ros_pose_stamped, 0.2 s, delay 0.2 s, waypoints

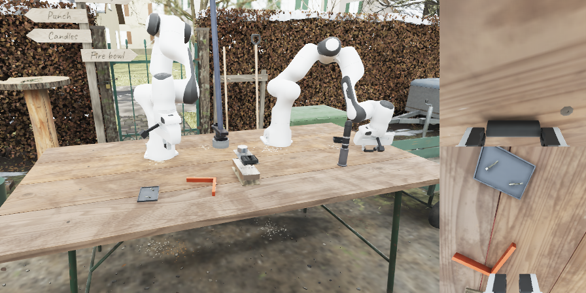R 429 -361 188, 0 0 -100, -97 -26 0, 12. L 346 780 22, -26 8 -96, -31 -95 0, 51. Camera 1521 -467 575, -90 27 -34, 29 96 0
right_pose: {position: {x: 0.4292, y: -0.3610, z: 0.1876}, orientation: {x: -0.793, y: 0.609, z: 0.001, w: 0.000}}
right_gripper: {position: 0.0116}
left_pose: {position: {x: 0.3457, y: 0.7804, z: 0.0223}, orientation: {x: -0.978, y: 0.157, z: 0.136, w: 0.021}}
left_gripper: {position: 0.0514}

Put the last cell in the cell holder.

right_pose: {position: {x: 0.4289, y: -0.3610, z: 0.1878}, orientation: {x: -0.793, y: 0.609, z: 0.001, w: 0.000}}
left_pose: {position: {x: 0.3457, y: 0.7804, z: 0.0224}, orientation: {x: -0.978, y: 0.158, z: 0.136, w: 0.021}}
left_gripper: {position: 0.0461}
